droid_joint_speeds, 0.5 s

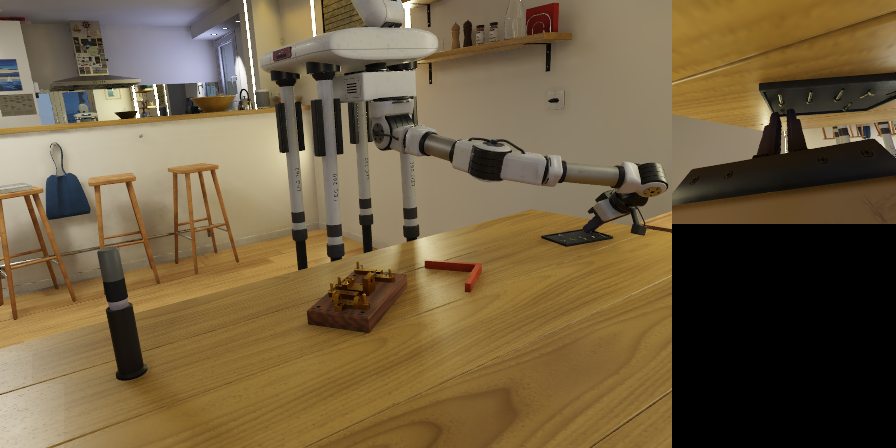R joints 2 78 -92 53 -54 101 59, 681 323 21, -72 19 -67, -15 -98 -11, 10. Torso joints 585. Base. Camera 1423 -922 399, -84 49 -24, 52 85 -7

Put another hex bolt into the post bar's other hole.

[0.00, 0.00, 0.00, 0.00, 0.00, 0.00, 0.00, 0.97, 0.000, 0.000, 0.000, 0.000]
